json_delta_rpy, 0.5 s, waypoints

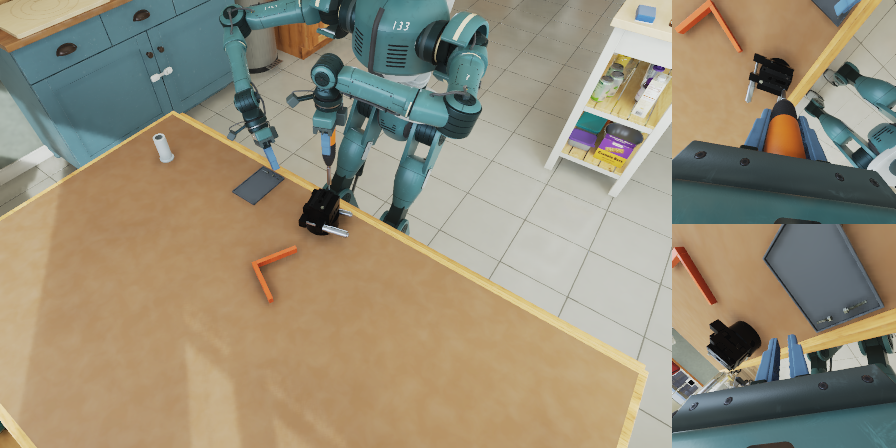R 442 -149 85, 14 55 -83, -41 -73 -55, 13. L 443 70 283, 0 0 -100, -92 -39 0, 36. Base. Camera 1122 616 1019, -50 -39 -77, -61 79 0

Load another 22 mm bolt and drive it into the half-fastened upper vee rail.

{"right": {"position": {"x": -9.6, "y": -7.1, "z": -21.8}, "rotation": {"roll": -20.2, "pitch": 13.0, "yaw": -39.7}}, "left": {"position": {"x": -2.0, "y": 5.4, "z": -7.7}, "rotation": {"roll": 0.0, "pitch": 0.0, "yaw": -2.5}, "grip": 0.23}, "base": {"forward": -0.1, "left": 0.3, "turn_left": 0.0}}
